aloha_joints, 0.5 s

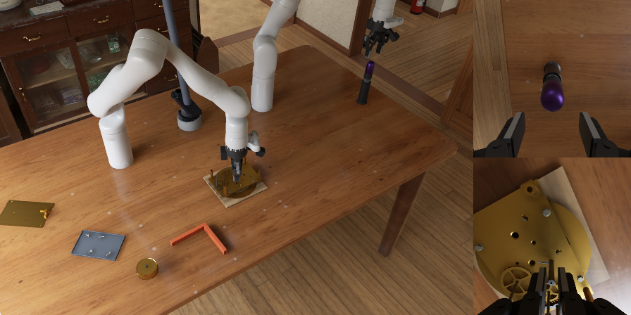R joints 16 45 -39 99 36 50 -7, 421 -32 79, 0 -1 -100, 89 -45 1, 12. L joints -63 22 -1 89 1 70 62, 269 730 257, 0 0 -100, 0 -100 0, 55. Camera 1343 -610 1194, -61 39 -69, 53 85 0
[-1.104, 0.386, -0.020, 1.545, 0.010, 1.214, 1.082, 0.65, 0.272, 0.778, -0.681, 1.722, 0.625, 0.879, -0.129, 0.14]

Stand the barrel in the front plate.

[-1.104, 0.386, -0.020, 1.545, 0.010, 1.214, 1.082, 0.65, 0.265, 0.758, -0.693, 1.717, 0.610, 0.901, -0.118, 0.14]
